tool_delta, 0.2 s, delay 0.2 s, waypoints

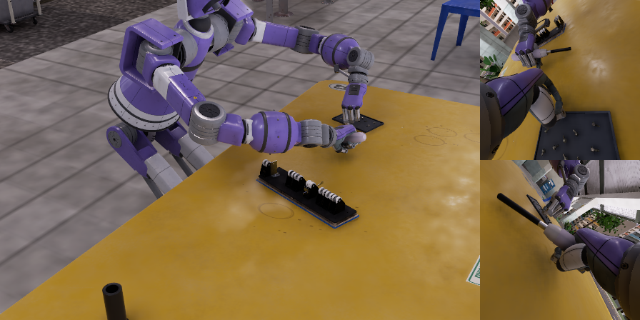R 315 890 1657, 53 84 11, 50 -41 76, 0, tips 35 64 102, 20 38 67, 6 37 67, -9 35 60. L 338 890 1859, 7 100 -2, 37 0 93, 0, tips 18 -41 105, 19 -54 107, 7 -45 63, -10 -43 56. Base. Camera 905, -2 48 88, 100 3 0

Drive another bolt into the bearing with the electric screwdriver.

R500500499500500500500t500501499i501508489m500510493r499509494 L557430496503488530500t500496498i501503498m500500500r500500500 B500500500
